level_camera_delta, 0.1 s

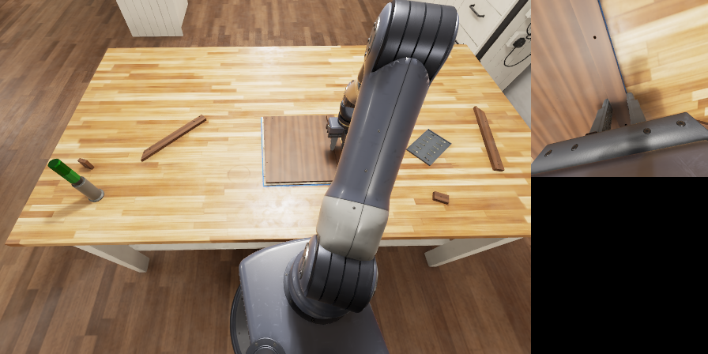R 254 685 538, 0 100 0, 100 0 3, 28. Base. Camera 1481, 0 86 51, 100 0 0

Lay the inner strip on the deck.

R500503500500500500490
